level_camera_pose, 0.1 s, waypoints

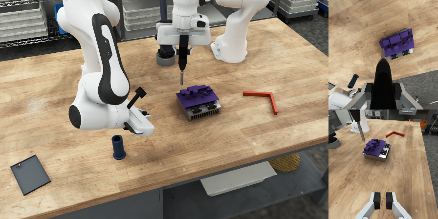R -69 761 797, 69 48 53, 60 3 -80, 9. L 73 636 1021, 0 100 -9, 100 0 -4, 34. Camera 917, 0 68 74, 100 0 0
R483690449569548553560503420009 L518659505500600491600500496034

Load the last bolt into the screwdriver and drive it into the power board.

R460688444558566548561505421010 L516668510500600492600500496000
